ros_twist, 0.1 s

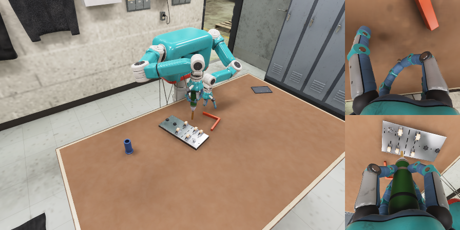R 468 -316 272, 0 -1 -100, -92 40 0, 28, tips 0 -21 122, 22 0 122, 0 20 123, -19 0 122. L 336 -50 27, 0 0 -100, 46 -89 0, 0, tips 0 5 110, 75 0 122, 0 -6 111, -75 0 122. Base. Camera 1071 -954 895, -60 48 -65, 63 78 0

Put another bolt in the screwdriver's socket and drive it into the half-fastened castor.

right_twist: {linear: {x: 0.001, y: 0.017, z: -0.001}, angular: {x: 0.04, y: -0.02, z: 0.00}}
right_gripper: {position: 0.013}
right_thumb: {thumb_x: 0.000, thumb_y: 0.000, thumb_z: 0.000}
right_index: {index_x: 0.000, index_y: 0.000, index_z: 0.000}
right_middle: {middle_x: 0.000, middle_y: 0.000, middle_z: 0.000}
right_ring: {ring_x: 0.000, ring_y: 0.000, ring_z: 0.000}
left_twist: {linear: {x: 0.004, y: 0.006, z: 0.005}, angular: {x: -0.03, y: -0.03, z: -0.09}}
left_gripper: {position: 0.000}
left_thumb: {thumb_x: 0.000, thumb_y: 0.000, thumb_z: 0.000}
left_index: {index_x: 0.000, index_y: 0.000, index_z: 0.000}
left_middle: {middle_x: 0.000, middle_y: 0.000, middle_z: 0.000}
left_ring: {ring_x: 0.000, ring_y: 0.000, ring_z: 0.000}
cmd_vel: {linear: {x: 0.000, y: 0.000}, angular: {z: 0.00}}
